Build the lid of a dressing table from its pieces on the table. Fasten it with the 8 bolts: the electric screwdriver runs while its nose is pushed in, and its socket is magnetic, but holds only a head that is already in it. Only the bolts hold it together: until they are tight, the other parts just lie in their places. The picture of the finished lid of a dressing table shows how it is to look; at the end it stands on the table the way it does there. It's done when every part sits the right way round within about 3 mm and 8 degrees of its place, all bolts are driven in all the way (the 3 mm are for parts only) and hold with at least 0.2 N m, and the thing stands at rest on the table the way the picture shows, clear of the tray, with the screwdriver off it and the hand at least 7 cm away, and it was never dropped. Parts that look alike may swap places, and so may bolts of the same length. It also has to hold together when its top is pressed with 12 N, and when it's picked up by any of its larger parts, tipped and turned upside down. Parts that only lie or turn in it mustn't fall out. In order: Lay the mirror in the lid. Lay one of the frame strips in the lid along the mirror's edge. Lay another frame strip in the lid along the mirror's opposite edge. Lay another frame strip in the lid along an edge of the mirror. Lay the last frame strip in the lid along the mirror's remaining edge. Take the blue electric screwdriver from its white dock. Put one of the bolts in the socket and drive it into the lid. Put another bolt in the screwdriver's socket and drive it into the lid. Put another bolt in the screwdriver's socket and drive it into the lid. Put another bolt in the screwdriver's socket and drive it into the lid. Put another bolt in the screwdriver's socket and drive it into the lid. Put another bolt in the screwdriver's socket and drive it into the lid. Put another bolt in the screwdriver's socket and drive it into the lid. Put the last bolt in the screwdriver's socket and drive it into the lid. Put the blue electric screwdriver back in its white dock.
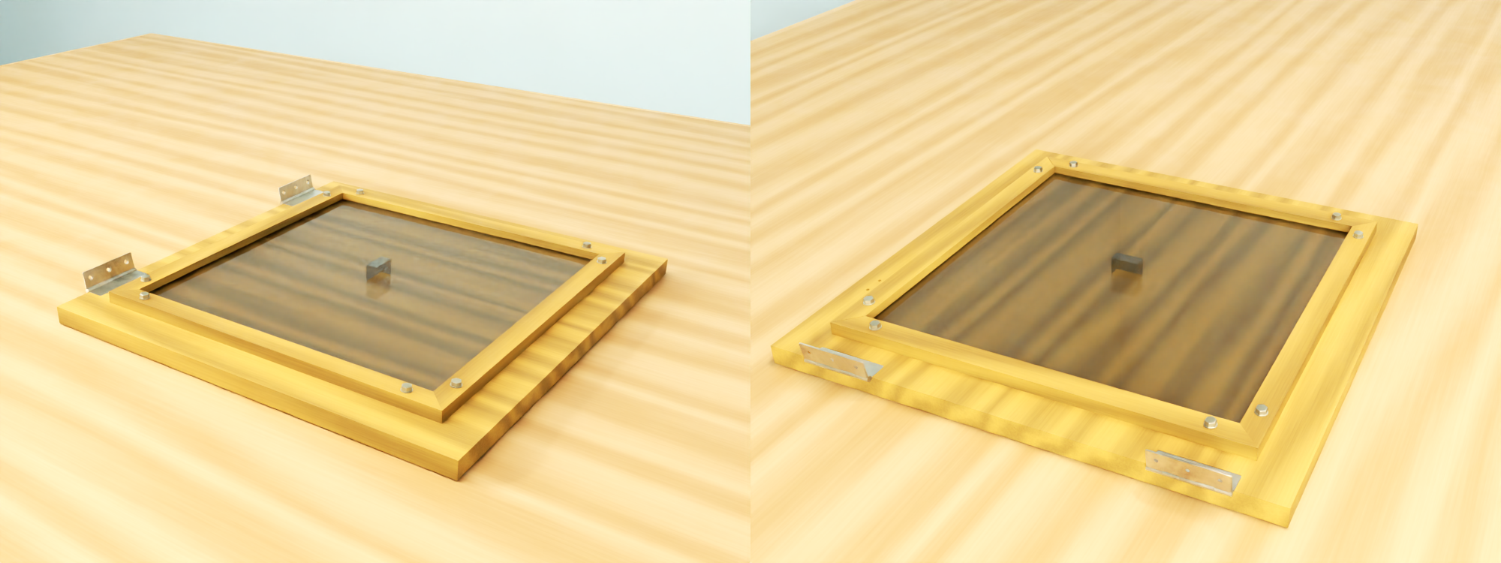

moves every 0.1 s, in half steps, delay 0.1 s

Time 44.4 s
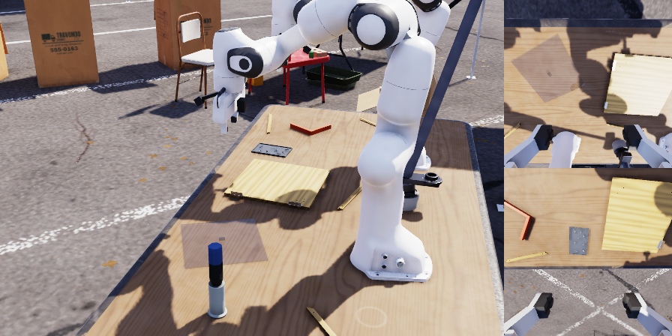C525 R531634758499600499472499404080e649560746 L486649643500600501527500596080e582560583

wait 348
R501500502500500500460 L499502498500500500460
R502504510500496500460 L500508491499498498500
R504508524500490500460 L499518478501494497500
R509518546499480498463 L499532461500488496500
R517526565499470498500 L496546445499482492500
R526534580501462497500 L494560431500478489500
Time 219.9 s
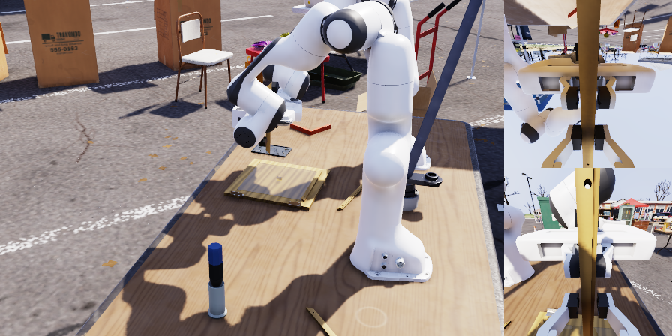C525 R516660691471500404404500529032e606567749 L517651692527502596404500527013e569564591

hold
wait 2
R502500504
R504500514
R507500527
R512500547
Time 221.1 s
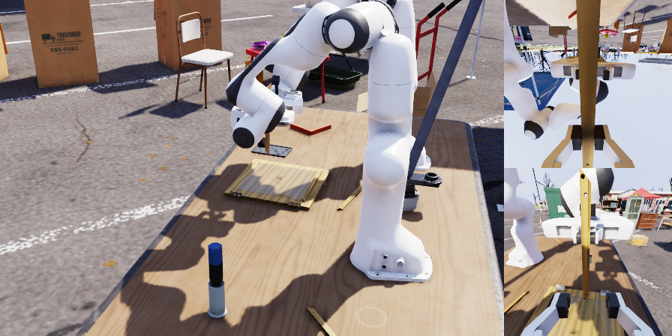C525 R519661712483515403401498516040e609565754 L516651689529504596404499529013e569563590

R474504592559456496500 L493522488485538511500
R485506596563454499500 L497530499480550515500
R504504601563454505500 L497534503478556518500
R521502600561454510500 L497536503478558518500
R530500598560454518500 L495536504478558520500
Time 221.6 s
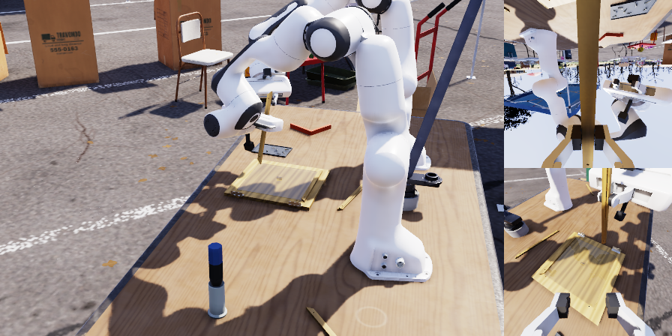C525 R518661737518563425403498475040e608566756 L515658688564525572426495567013e555569594

R532500593560454522500 L493536503481558521500
R543500588558454527500 L494534502484558524500
R555502581553454532500 L494534501487558525500
R568502566550454535500 L494534502490558526500
R573504553546456537500 L493536503492558527500
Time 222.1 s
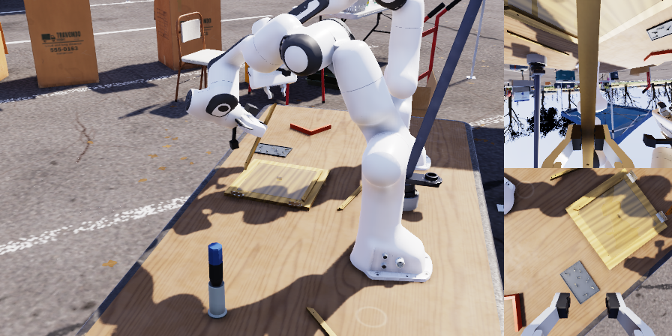C525 R530662759518594471422496438040e626560753 L513667688583548527471496596013e543580603

R568502542541462534500 L493534505496558530500
R557502536532468530500 L493534505499558529500
R539500524524478520500e574504494 L493532505502558530500
R523502514516486511500 L493534503504558529500
R511502504507494506500 L492532506507558527500
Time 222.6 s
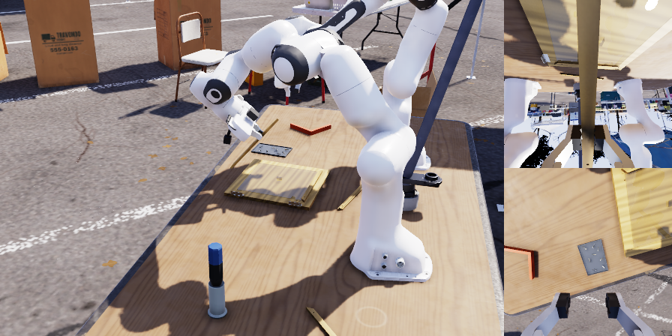C525 R543663767500600498440499420040e649560750 L510676689571569485524495597013e540588613

L492532508511558526500
R500498500 L492532508514558527500
L492532508518558527500
L491532508519558524500
L491532508522558521500
